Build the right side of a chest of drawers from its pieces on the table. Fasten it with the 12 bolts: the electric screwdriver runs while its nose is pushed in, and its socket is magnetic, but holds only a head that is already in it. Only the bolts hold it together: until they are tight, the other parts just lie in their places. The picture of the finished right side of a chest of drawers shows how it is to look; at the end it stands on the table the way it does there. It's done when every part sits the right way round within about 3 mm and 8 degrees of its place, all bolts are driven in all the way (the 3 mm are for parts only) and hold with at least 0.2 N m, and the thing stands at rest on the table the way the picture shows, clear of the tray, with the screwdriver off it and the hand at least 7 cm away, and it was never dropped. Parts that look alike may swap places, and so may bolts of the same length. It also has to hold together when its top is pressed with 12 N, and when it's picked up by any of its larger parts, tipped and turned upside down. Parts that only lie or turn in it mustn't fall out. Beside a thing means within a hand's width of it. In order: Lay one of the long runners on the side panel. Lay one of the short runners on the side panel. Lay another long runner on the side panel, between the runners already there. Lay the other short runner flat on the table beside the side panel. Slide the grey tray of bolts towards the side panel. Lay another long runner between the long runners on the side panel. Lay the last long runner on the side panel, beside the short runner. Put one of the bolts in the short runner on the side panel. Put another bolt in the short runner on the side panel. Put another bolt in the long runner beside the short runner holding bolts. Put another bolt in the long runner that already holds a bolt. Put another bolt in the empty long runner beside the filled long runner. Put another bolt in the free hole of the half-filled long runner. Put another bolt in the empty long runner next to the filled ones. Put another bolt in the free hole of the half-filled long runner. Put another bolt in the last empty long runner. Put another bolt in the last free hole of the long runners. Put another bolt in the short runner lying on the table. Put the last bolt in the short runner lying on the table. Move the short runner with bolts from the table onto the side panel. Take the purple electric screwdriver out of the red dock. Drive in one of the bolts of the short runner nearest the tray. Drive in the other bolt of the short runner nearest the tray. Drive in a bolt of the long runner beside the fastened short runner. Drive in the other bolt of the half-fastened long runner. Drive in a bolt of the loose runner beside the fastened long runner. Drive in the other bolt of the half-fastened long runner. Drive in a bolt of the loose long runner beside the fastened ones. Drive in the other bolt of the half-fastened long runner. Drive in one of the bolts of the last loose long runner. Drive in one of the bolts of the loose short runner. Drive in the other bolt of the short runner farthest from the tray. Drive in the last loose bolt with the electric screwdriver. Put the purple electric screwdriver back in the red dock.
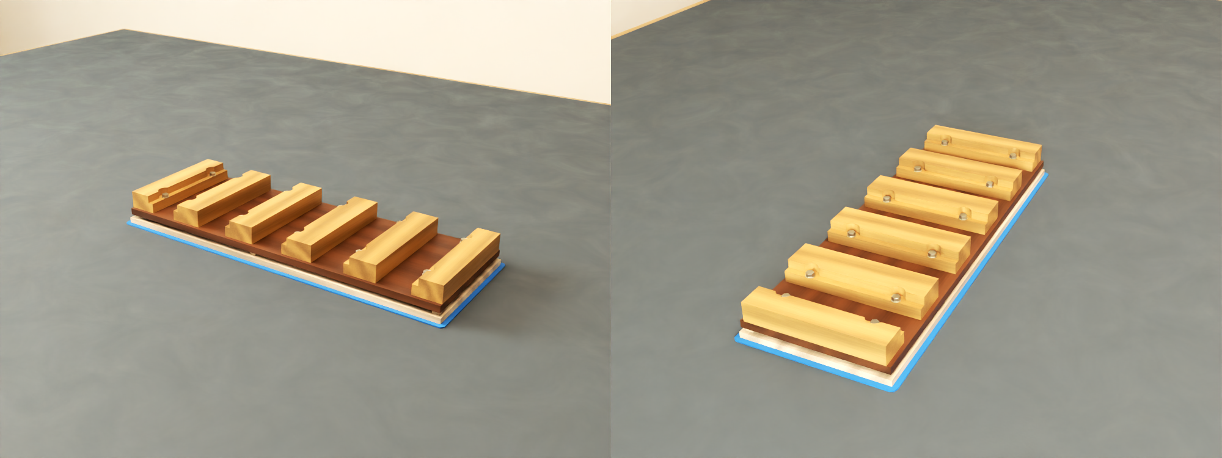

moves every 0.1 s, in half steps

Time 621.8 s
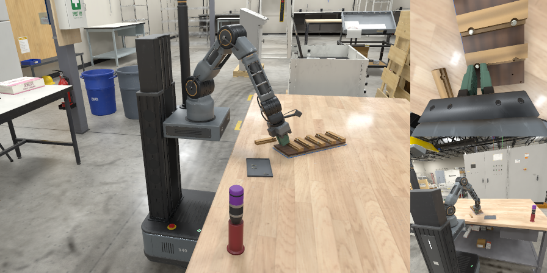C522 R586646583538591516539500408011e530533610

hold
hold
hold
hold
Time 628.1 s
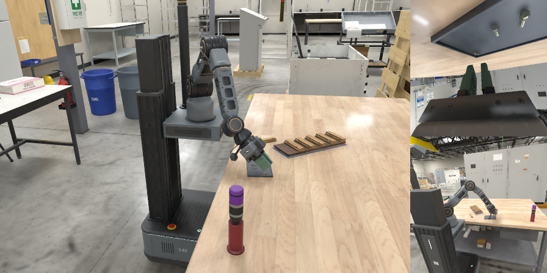C522 R557642521564571470542500591013e510541587

hold
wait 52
R501504498
R502510499
R502518501
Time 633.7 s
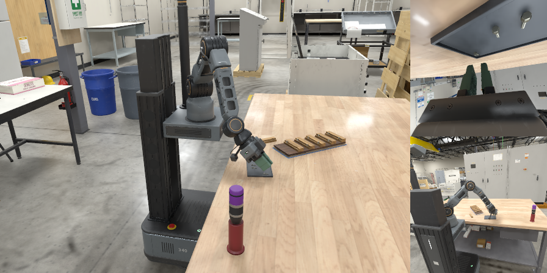C522 R557643521564571470543500590013e510542587

R501522502
R499518502500498500500
R499510502
R501506504
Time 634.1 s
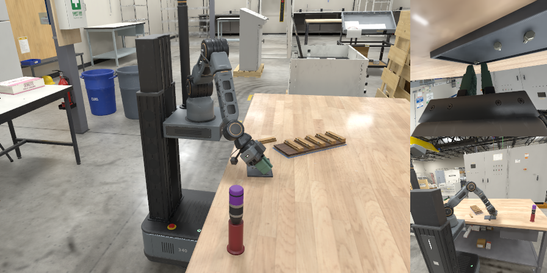C522 R557647522564571470542500591013e510544585

R503502505
R502500507
R500498506
R500500508
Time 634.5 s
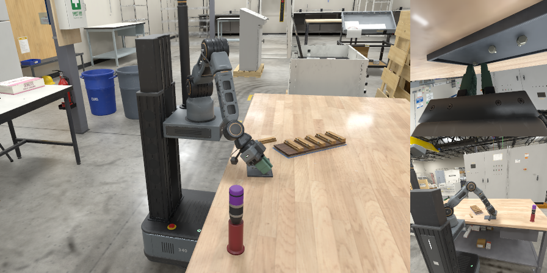C522 R558647523564571471542500591013e511543586

R502500507
R502500507
hold
hold
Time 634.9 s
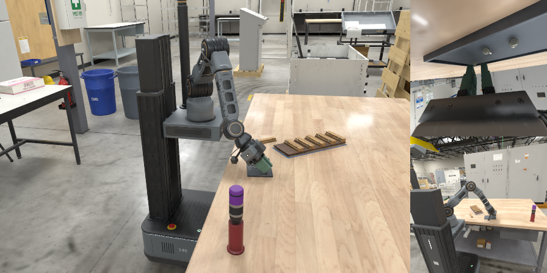C522 R558647524564571470542500591013e511543586

hold
hold
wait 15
R498500499500502500500
R499500498500504500500
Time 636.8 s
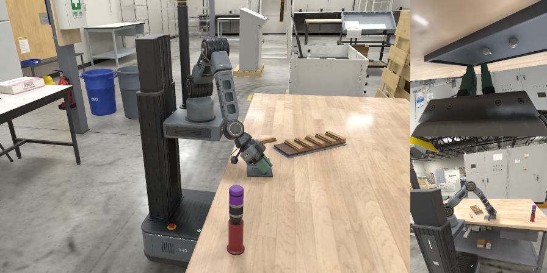C522 R558647524564571470542500591013e511543586

R499500496500504500500
R501502496500504500500
R501504498
R500504500
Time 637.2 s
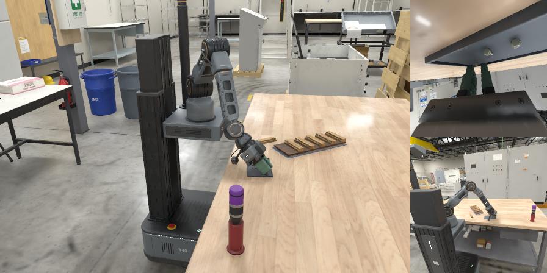C522 R558647523563571469545500589013e511543586

R500504500
hold
hold
R500500500500500500487
hold
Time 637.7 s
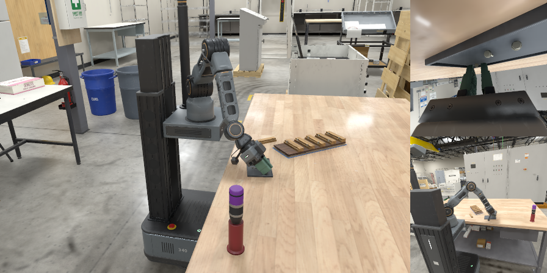C522 R558648523563571469545500589013e511543586

hold
hold
hold
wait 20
R500492500
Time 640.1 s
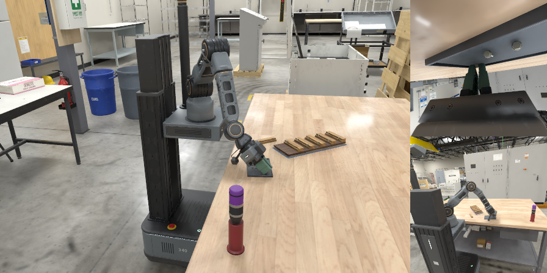C522 R558648523563571469545500589006e511543586

R502484501
R502482501501502498500
R503486503503504497500
R506486506512508495500
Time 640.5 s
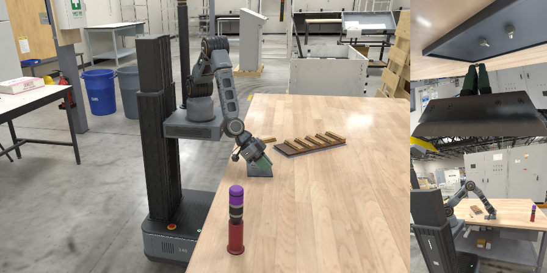C522 R558645524564570468547497588006e511542587

R512484514521514494500
R520484523532522491500
R526486531541526490500
R527492534548532487500
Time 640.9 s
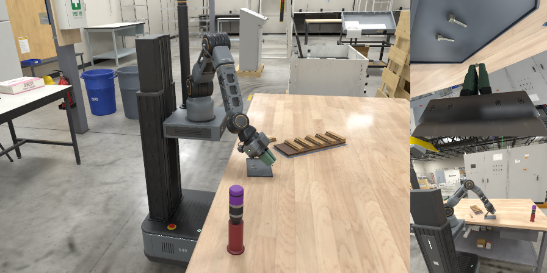C522 R563642529564573476559473576006e512539590

R529496536552534489500
R530496539553536491500
R530494539552536495500
R530494539551538497500
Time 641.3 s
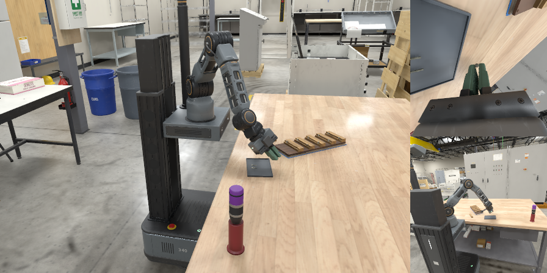C522 R569641537563576487573447544006e515538593

R530496539552540499500
R530496539552540501500
R530494539549540505500
R533496537548542506500
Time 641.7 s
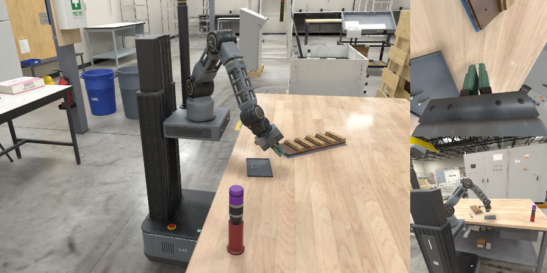C522 R575640545560580498580440500006e518537595

R532496539548542508500
R532498539547544510500
R530496539544544514500
R530496539541546515500
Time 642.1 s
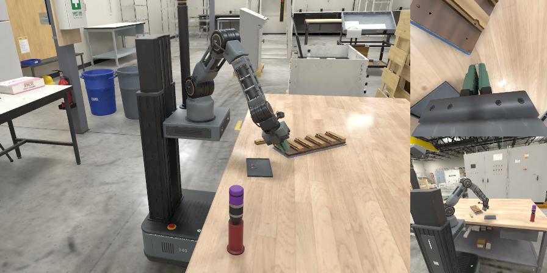C522 R581639552555584506579451462006e522536598

R532496539541546517500
R531498541538548518500
R529500540537550522500
R528500538533550523500
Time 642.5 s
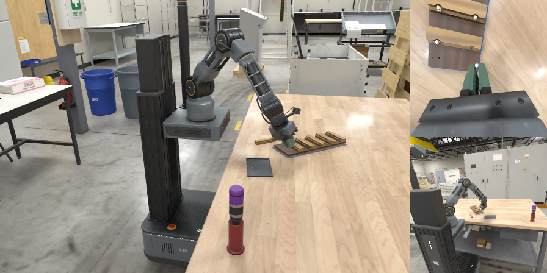C522 R588639561545588513561480424006e526536602

R527500535529546521500
R524504532522540517500
R518508524517532514500
R510510514510520507500
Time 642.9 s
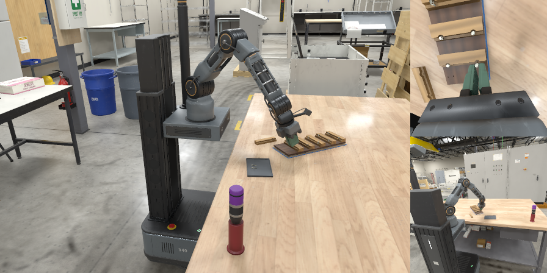C522 R592640567539591515542497409006e530537604

R506508506505510504500
R501504502
hold
hold
hold
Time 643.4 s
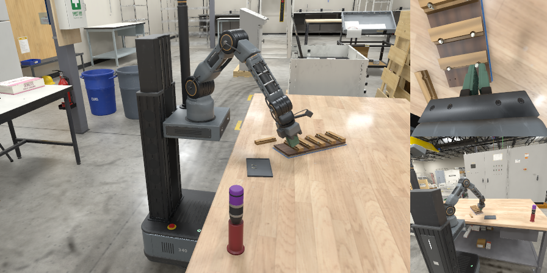C522 R593641567538591516538500408006e531537604

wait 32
R500504500
R500510500
R500514500
R500514500
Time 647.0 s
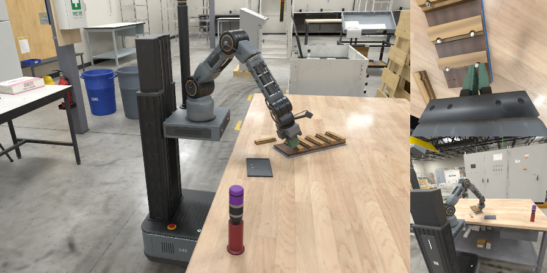C522 R593642567538591516538500408006e531538603

R500512500
R500508500
R500506500
hold
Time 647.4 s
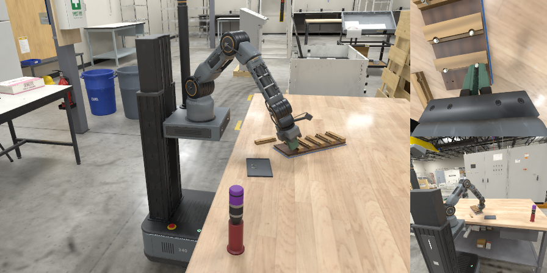C522 R593644567538591516538500408006e532539603

R500502500
R498502499
R499502498
R501502496
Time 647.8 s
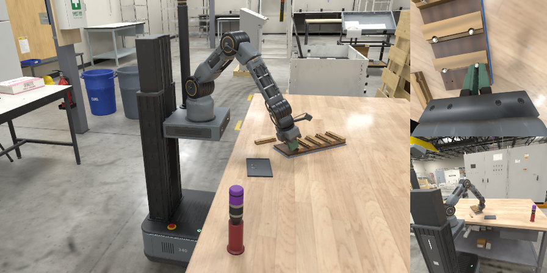C522 R593645567538591516538500408006e532539603

hold
R502500501
hold
R499502502
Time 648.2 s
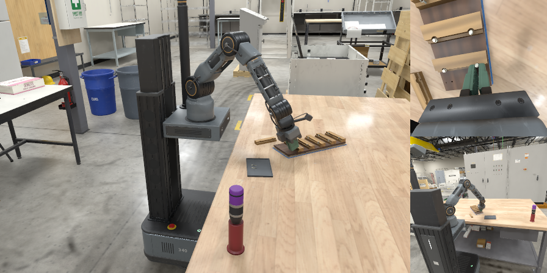C522 R593645567538591516538500408006e532539602

hold
R500504500
R500504500
hold
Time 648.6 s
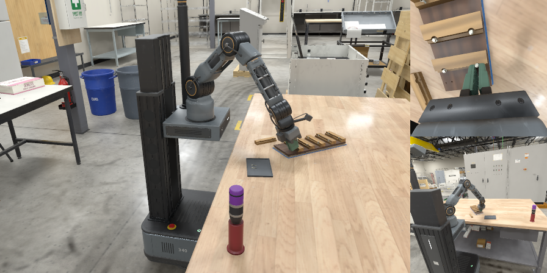C522 R593645567538591516538500408006e532539602

hold
hold
hold
hold
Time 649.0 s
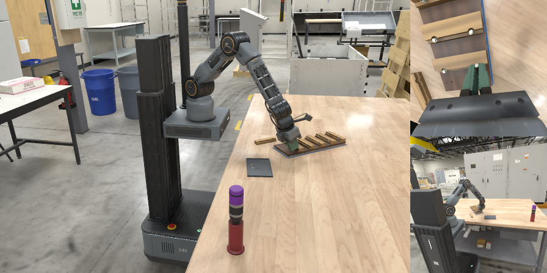C522 R593645567538591516538500408006e532539602

hold
hold
hold
hold
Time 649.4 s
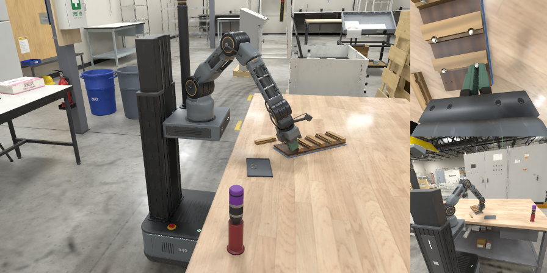C522 R593645567538591516538500408006e532539602

hold
R500504500499500502515
R500504500499500502505
hold
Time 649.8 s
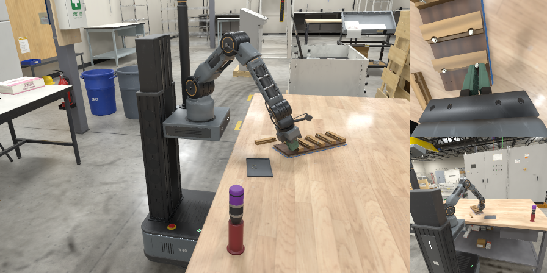C522 R593645567538591515538500408006e532539602

hold
hold
hold
hold
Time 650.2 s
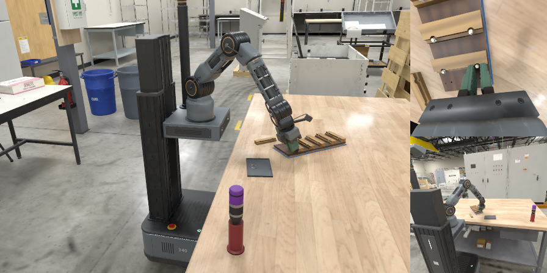C522 R593646567538591515538500408011e533540602

hold
hold
hold
hold
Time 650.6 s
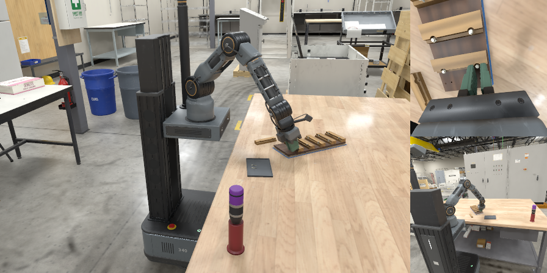C522 R593646567537591515538500408011e533540602

hold
hold
hold
hold
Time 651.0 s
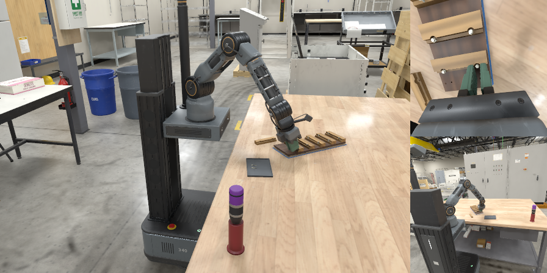C522 R593646567537591515538500408011e533540602

hold
hold
hold
hold
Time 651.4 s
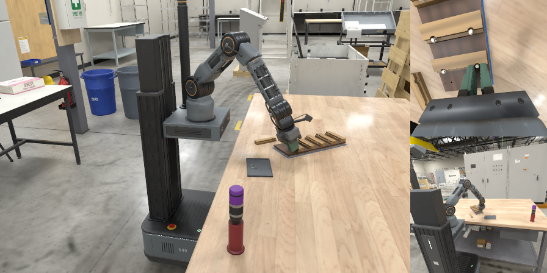C522 R593646567537591515538500408011e533540602

hold
hold
hold
hold
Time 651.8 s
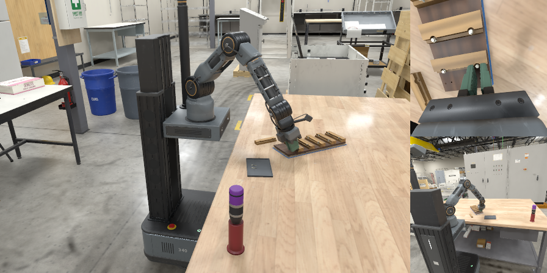C522 R593646567537591515538500408011e533540602

hold
hold
hold
hold
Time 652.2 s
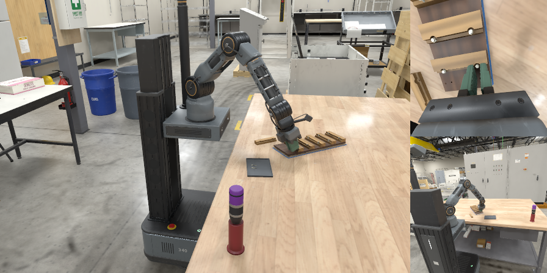C522 R593646567537591515538500408011e533540602

hold
hold
hold
hold
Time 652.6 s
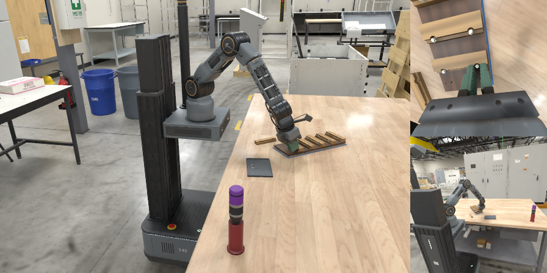C522 R593646567537591515538500408011e533540602

hold
hold
hold
hold
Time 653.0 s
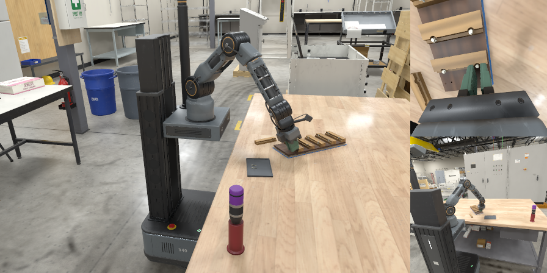C522 R593646567537591515538500408011e533540602

hold
hold
hold
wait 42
R500496500
